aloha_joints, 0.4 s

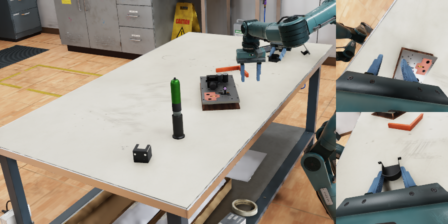R joints 38 46 -55 50 -51 76 -112, 476 -296 15, 6 84 -53, 100 -6 0, 46. L joints 63 74 -78 118 -103 81 -16, 368 328 132, 0 0 -100, 87 49 -1, 50. Torso joints 420. Base. Camera -257 1897 776, 50 -76 -42, -85 -52 -7
[1.097, 1.294, -1.360, 2.065, -1.801, 1.418, -0.281, 0.46, 0.664, 0.807, -0.957, 0.864, -0.898, 1.318, -1.955, 0.42, 0.420, 0.000, 0.000, 0.000]

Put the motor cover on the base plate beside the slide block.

[1.097, 1.295, -1.360, 2.066, -1.801, 1.418, -0.281, 0.46, 0.664, 0.845, -0.952, 0.935, -0.895, 1.307, -1.912, 0.33, 0.420, 0.000, 0.000, 0.000]
